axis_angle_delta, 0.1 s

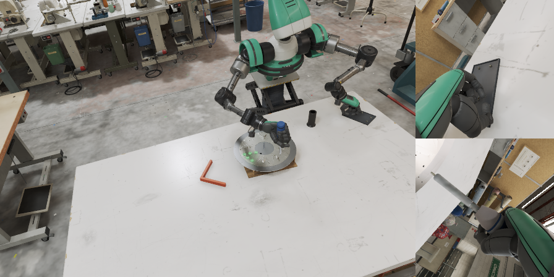R 764 -313 202, 98 -2 -18, 1 100 -5, 0, tips 35 64 103, 20 37 69, 5 36 69, -9 32 64, -22 30 62. L 499 216 12, -5 11 -99, -48 -87 -7, 2, tips 17 -35 107, 18 -60 108, 6 -43 74, -9 -40 66, -22 -39 60. Base. Camera 1562 -770 1064, -75 12 -66, 26 96 -13

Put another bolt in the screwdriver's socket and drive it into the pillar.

right position: 0.3 -3.6 0.8; rotation: -0.67 -0.59 -0.45 4.5; thumb: -0.1 0.2 -0.1; index: 0.1 0.7 -1.2; middle: -0.1 0.7 -1.2; ring: -0.2 1.0 -1.0; little: 0.0 0.9 -1.4
left position: -0.6 1.2 0.2; rotation: -0.10 -0.10 0.99 18.2; gripper: 0.2; thumb: 0.0 0.0 0.0; index: -0.1 0.1 -0.1; middle: 0.0 0.0 0.0; little: 0.1 0.0 -0.1
base: 0.0 0.0 0.0
